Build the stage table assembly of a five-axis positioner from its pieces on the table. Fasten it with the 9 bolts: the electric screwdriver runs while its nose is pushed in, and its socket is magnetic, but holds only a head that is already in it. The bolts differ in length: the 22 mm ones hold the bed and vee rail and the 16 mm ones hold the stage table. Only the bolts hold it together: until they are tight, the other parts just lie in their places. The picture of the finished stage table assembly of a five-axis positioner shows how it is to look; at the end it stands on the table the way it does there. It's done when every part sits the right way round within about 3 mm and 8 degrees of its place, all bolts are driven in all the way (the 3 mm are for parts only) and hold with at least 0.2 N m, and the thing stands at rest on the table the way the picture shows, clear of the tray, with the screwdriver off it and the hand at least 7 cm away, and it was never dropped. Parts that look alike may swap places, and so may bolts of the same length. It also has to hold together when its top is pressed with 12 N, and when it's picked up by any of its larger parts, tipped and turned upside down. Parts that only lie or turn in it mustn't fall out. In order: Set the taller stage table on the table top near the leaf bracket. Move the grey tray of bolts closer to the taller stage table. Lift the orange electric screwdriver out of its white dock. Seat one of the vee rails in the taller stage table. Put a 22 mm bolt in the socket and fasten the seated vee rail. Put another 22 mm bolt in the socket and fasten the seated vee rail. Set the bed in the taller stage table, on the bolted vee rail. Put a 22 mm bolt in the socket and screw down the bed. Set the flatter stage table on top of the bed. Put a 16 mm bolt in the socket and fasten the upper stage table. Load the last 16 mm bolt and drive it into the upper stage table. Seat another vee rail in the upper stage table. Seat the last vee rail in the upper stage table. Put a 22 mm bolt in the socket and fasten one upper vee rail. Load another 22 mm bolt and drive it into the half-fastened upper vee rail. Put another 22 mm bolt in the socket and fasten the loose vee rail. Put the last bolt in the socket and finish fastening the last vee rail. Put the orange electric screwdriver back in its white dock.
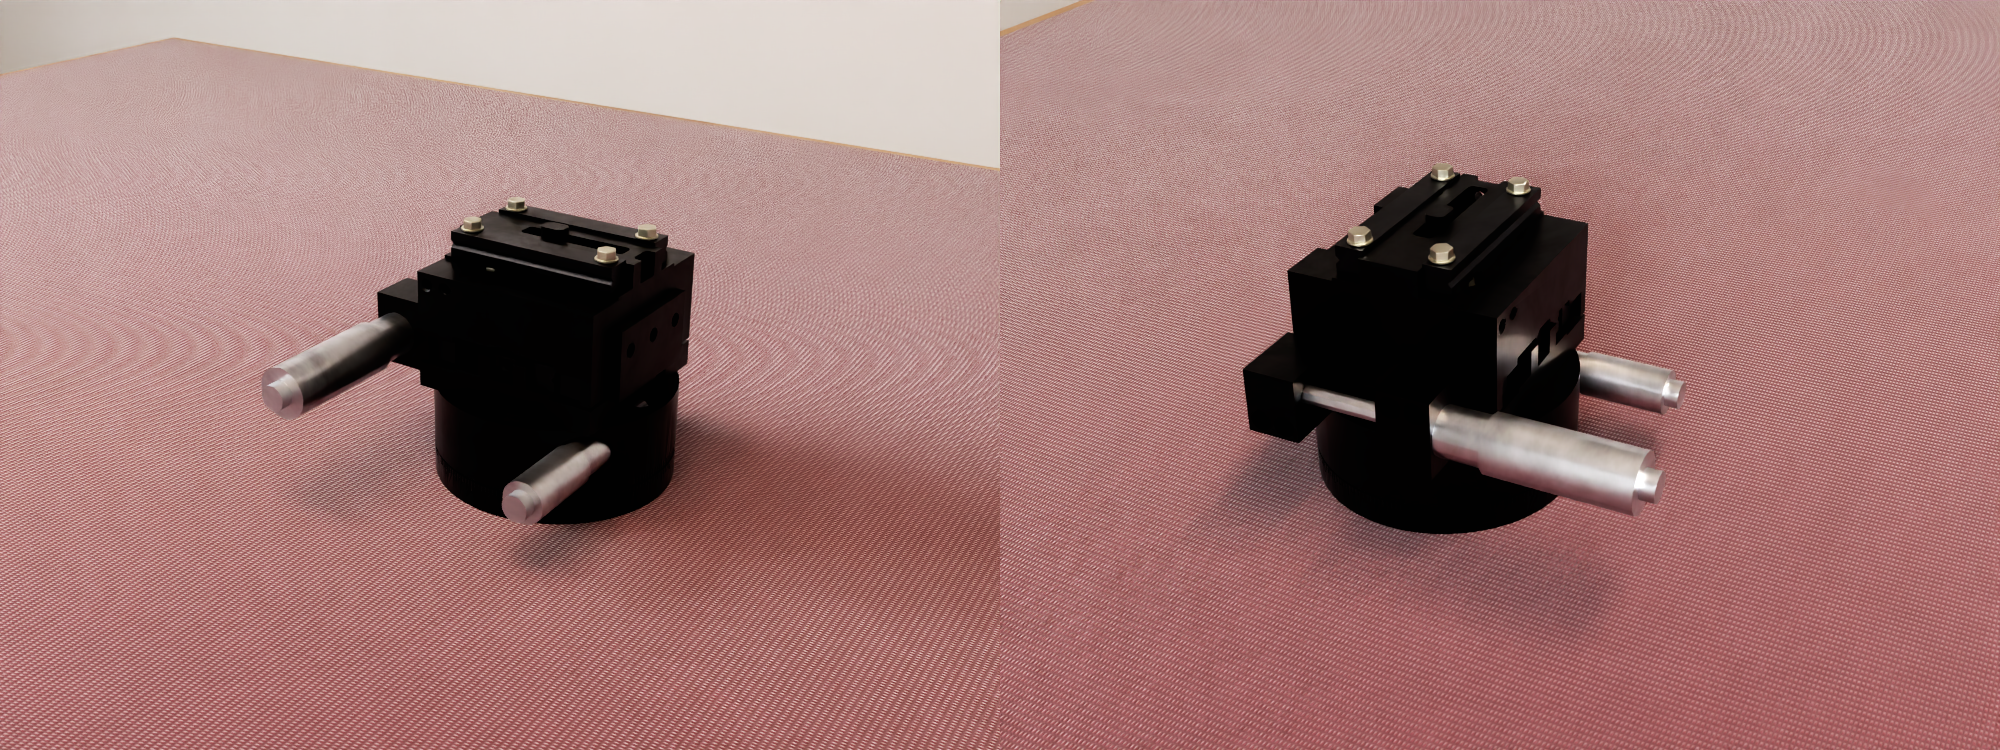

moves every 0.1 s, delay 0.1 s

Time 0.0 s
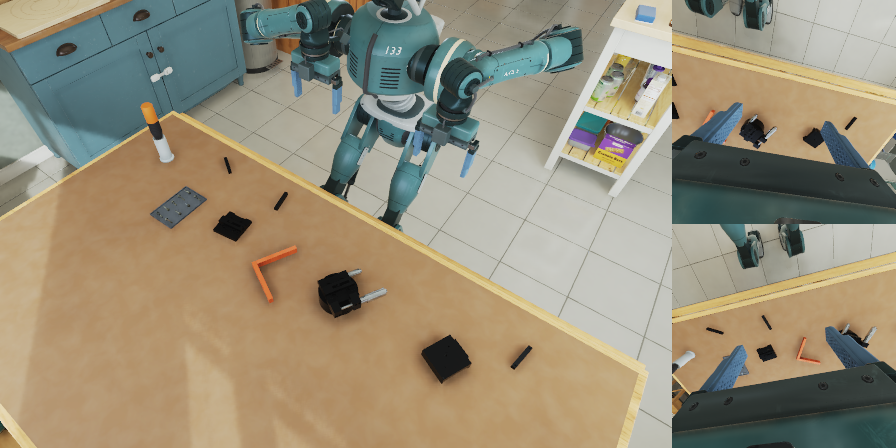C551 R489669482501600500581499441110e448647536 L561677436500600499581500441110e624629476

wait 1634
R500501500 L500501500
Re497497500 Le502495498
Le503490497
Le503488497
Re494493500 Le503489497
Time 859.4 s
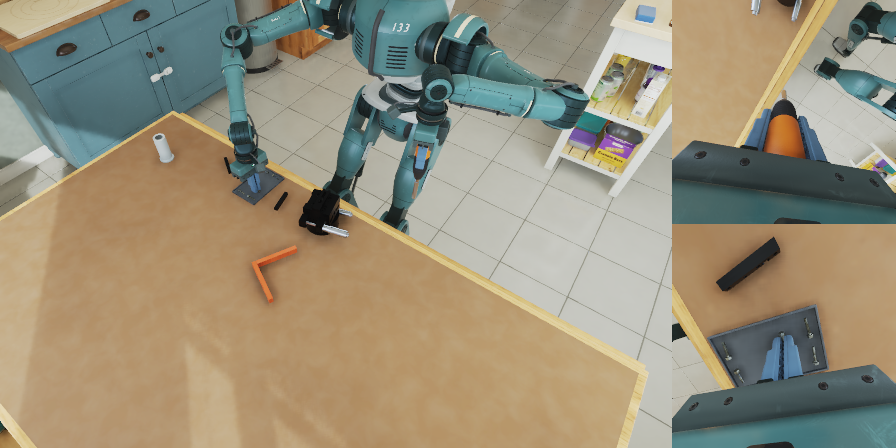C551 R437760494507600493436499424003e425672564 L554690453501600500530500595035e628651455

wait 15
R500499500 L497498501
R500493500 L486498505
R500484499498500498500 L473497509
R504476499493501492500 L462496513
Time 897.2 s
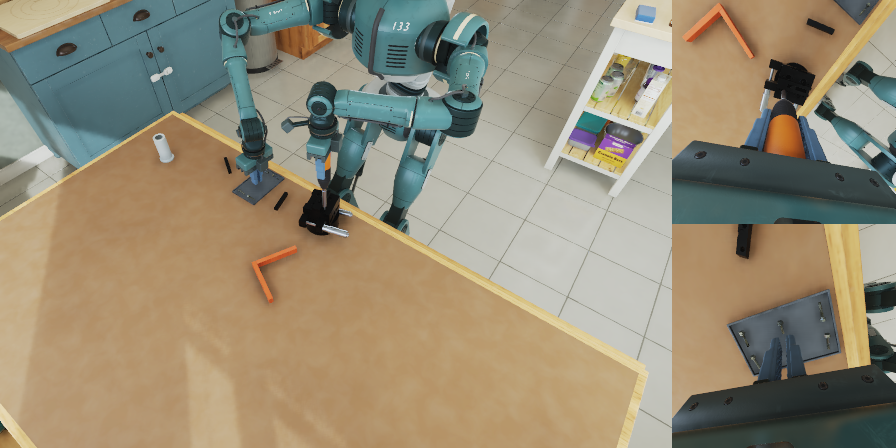C551 R437756499493599508567499575008e427658556 L493702455501600500529500596035e568650447

L500503500
L500504500
L500504500
L500499500
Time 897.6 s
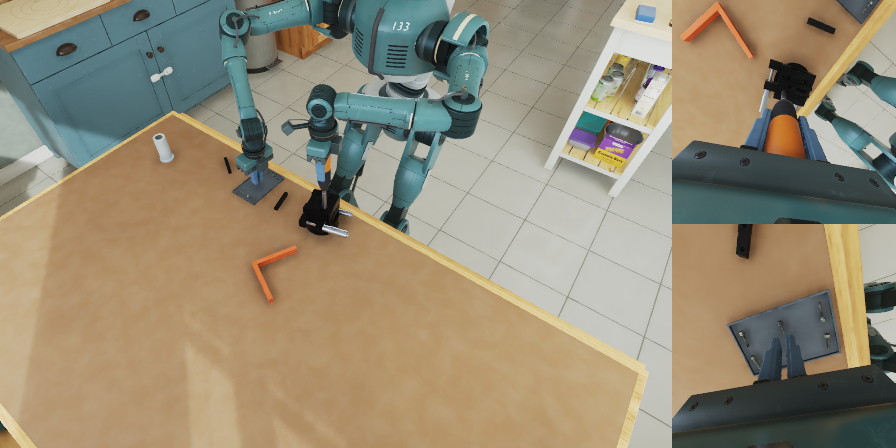C551 R437756499493599508567499575008e427658556 L493704455501600500529500596035e568651447

hold
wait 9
L500501501
L500503501
L500505500
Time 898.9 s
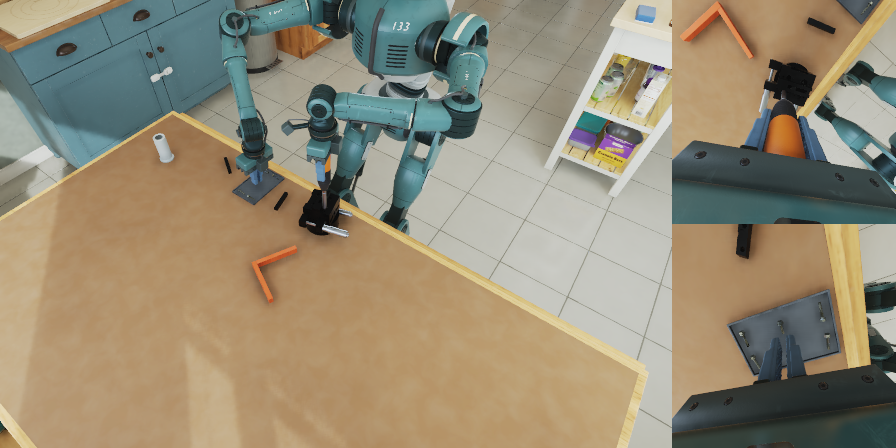C551 R437756499493599508567499575008e427658556 L493704456501600500529500596035e568651447

L500505500
hold
L500505500
hold
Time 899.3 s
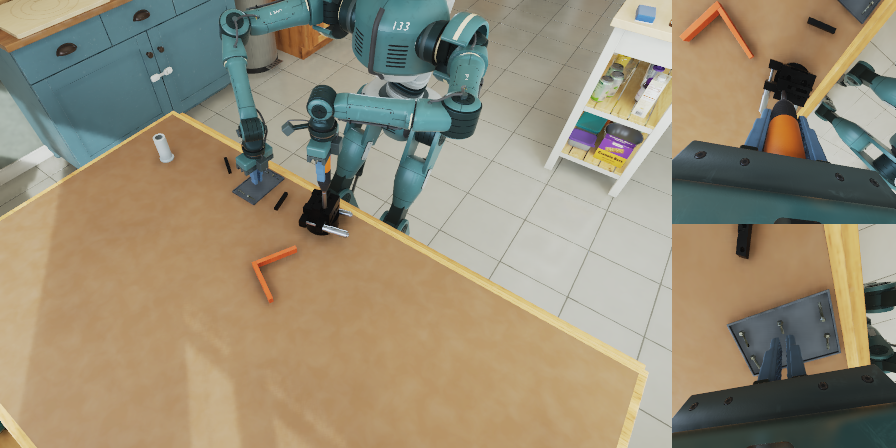C551 R437756499493599508567499575008e427658556 L493705456501600500529500596035e568651447

hold
L500505500
hold
hold
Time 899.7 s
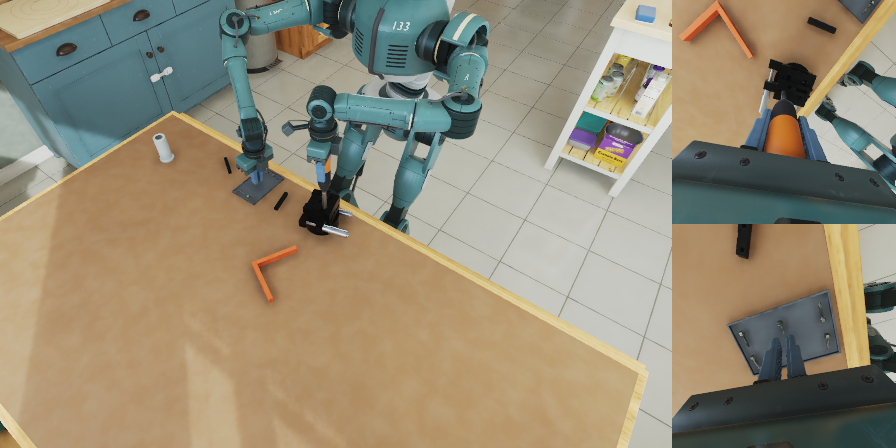C551 R437756499493599508567499575008e427658556 L493705456501600500529500596035e568652447

L500505500
hold
L499505500
L500505500
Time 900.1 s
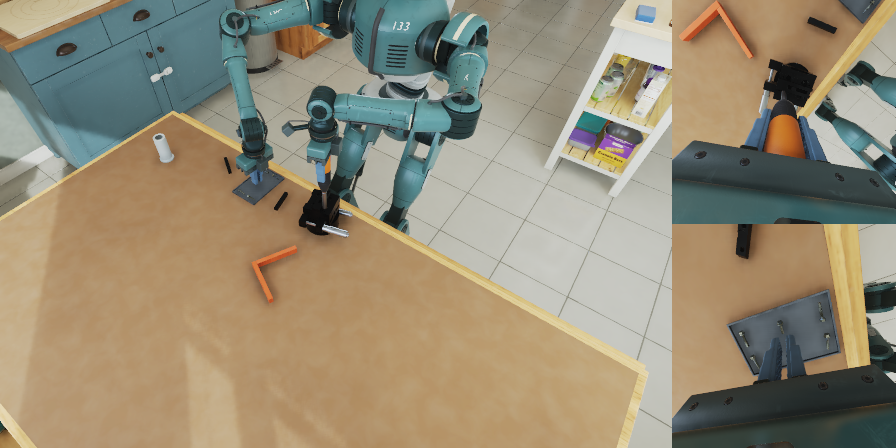C551 R437756499493599508567499575008e427658556 L493705456501600500529500596035e568652447

L500506500
hold
L500505500
hold
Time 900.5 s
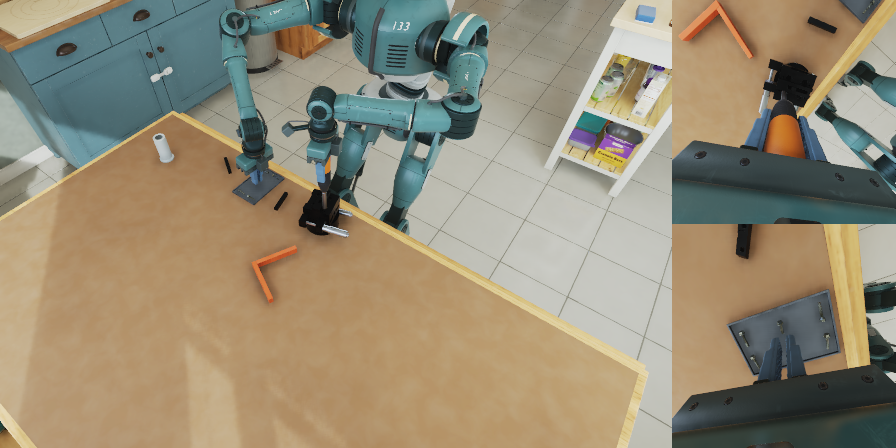C551 R437756499493599508567499575008e427658556 L493705456501600500529500596035e568652447

L500505500
hold
L500506500
hold
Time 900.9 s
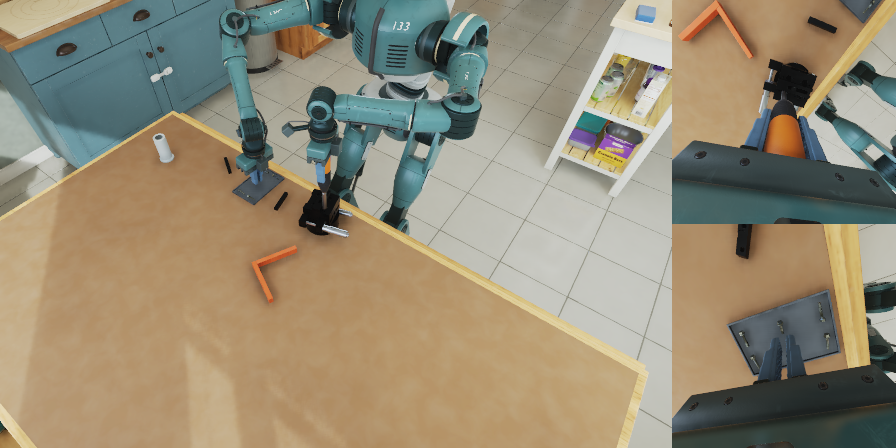C551 R437756499493599508567499575008e427658556 L493706456501600500529500596035e568652447

hold
hold
hold
hold
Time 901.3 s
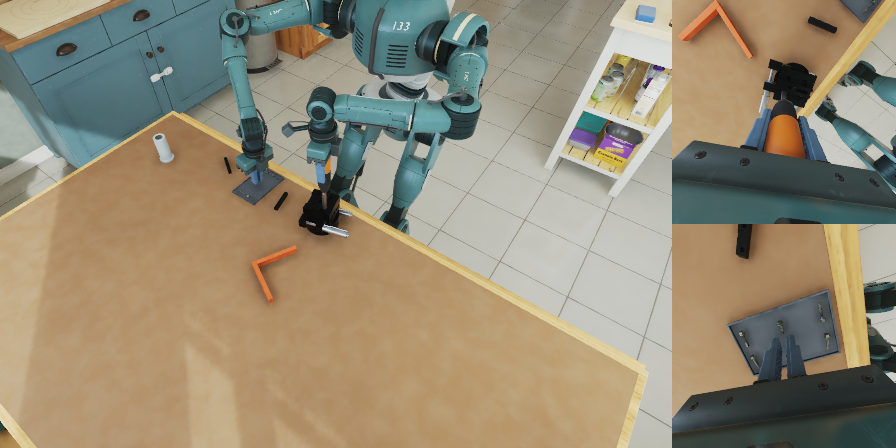C551 R437756499493599508567499575008e427658556 L493706456501600500529500596035e568652447

hold
L500505500
L500506500
hold
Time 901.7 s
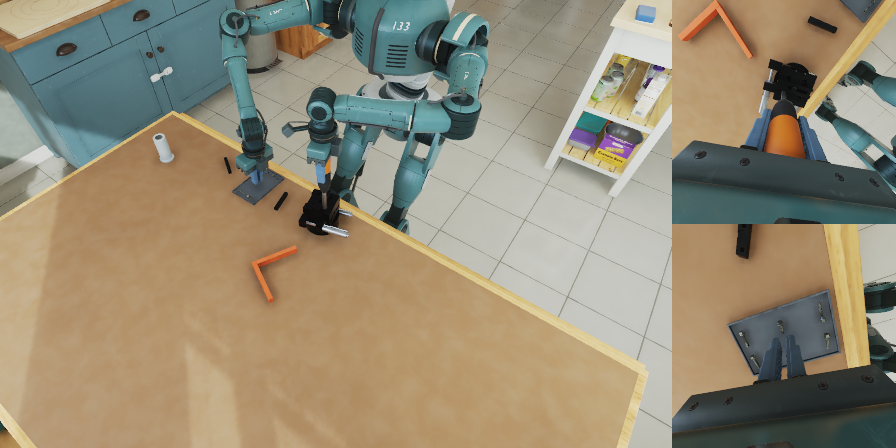C551 R437756499493599508567499575008e427658556 L493706456501600500529500596035e568652447

hold
hold
hold
hold
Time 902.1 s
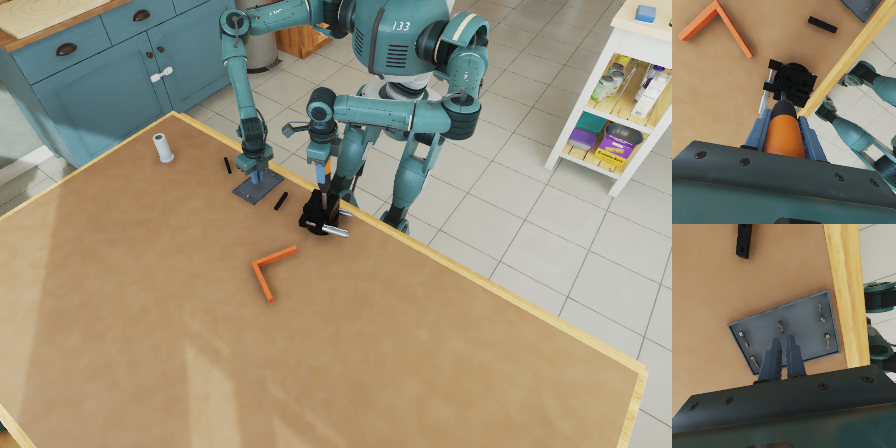C551 R437756499493599508567499575008e427658556 L493706456501600500529500596035e568652447

hold
L500505500
L500506500
hold
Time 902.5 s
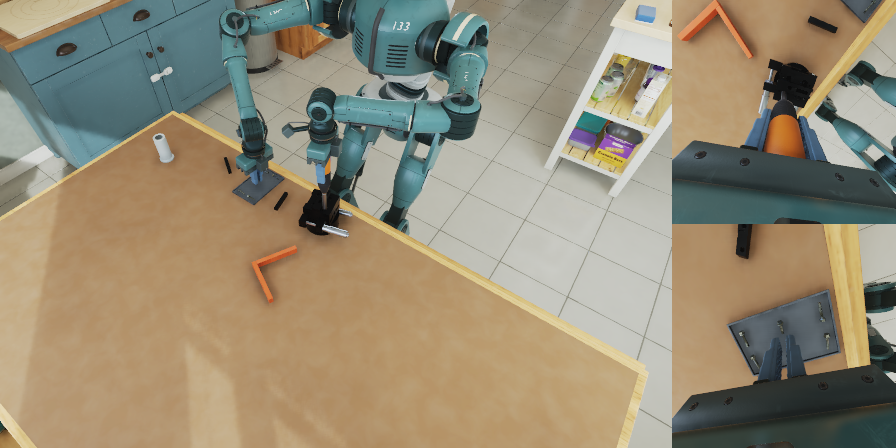C551 R437756499493599508567499575008e427658556 L493706456501600500529500596035e568652447

hold
hold
hold
hold
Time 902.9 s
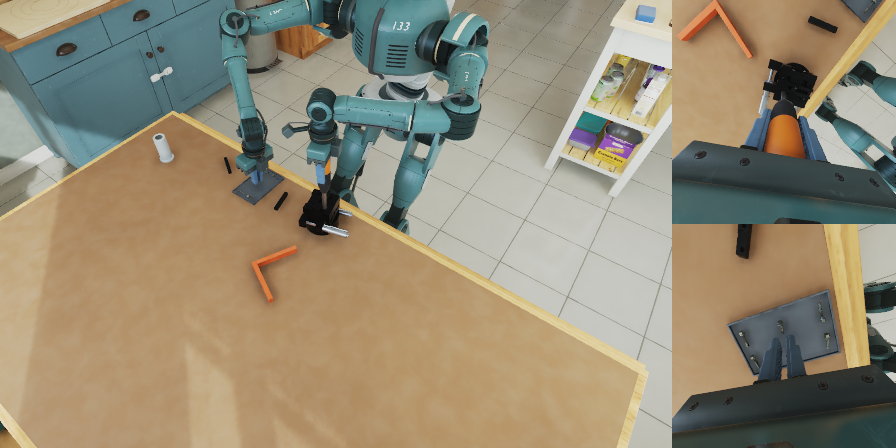C551 R437756499493599508567499575008e427658556 L493706456501600500529500596035e568652447

hold
hold
hold
L500506500
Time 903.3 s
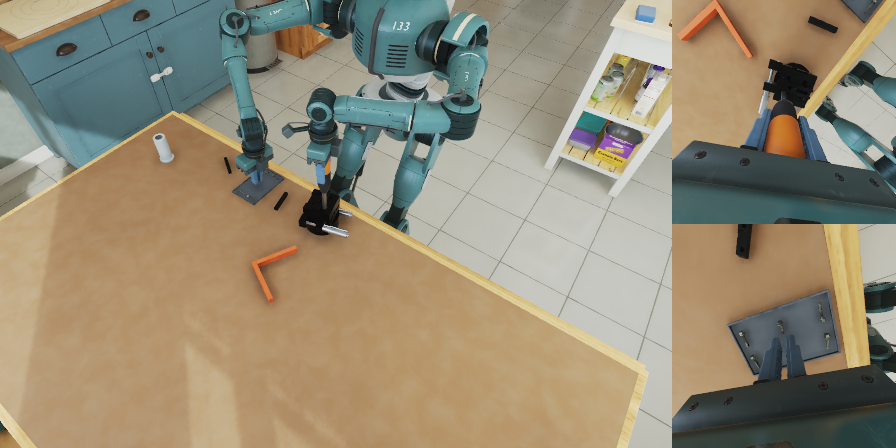C551 R437756499493599508567499575008e427658556 L493706456501600500529500596035e568652447

hold
hold
hold
Le500532500
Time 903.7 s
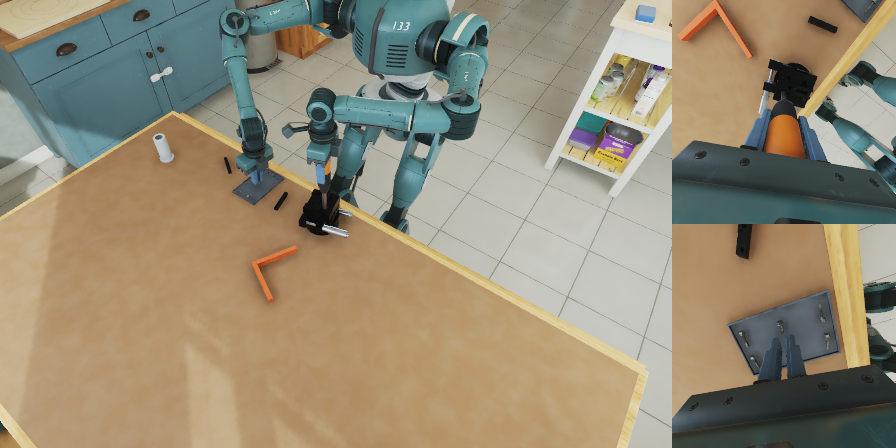C551 R437756499493599508567499575008e427658556 L493706456501600500529500596035e568652447

Re500500500
hold
hold
hold
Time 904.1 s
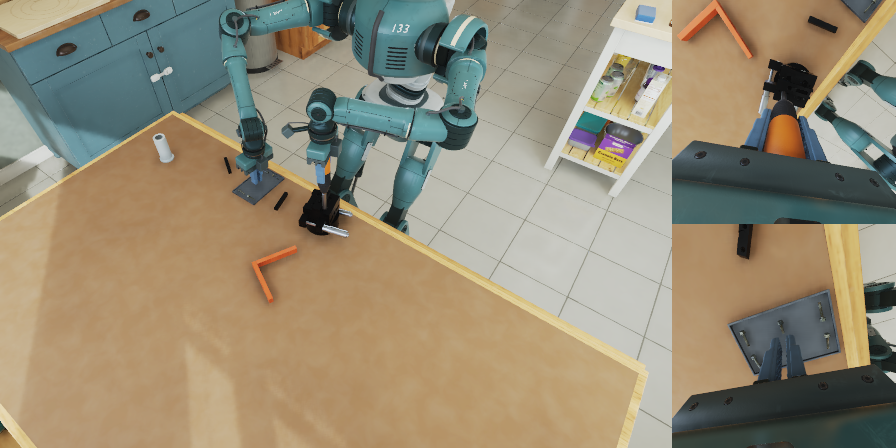C551 R437755499492599508567499575008e427658556 L493706456501600500529500596035e567659447

hold
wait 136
R499501500 L500504500
R497504502500499500500 L500498500
R495507504500498499500 L500491500
